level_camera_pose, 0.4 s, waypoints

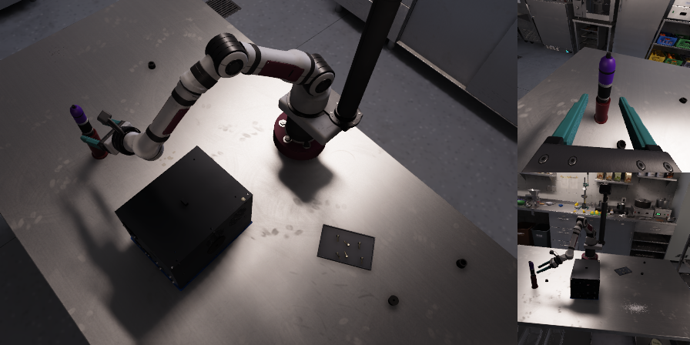R -397 919 623, -73 47 49, 56 0 83, 58. Camera 1078, 4 88 48, 100 -4 0
R401730406427547549556500583058

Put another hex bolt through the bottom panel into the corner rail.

R411721399430552549558501582023
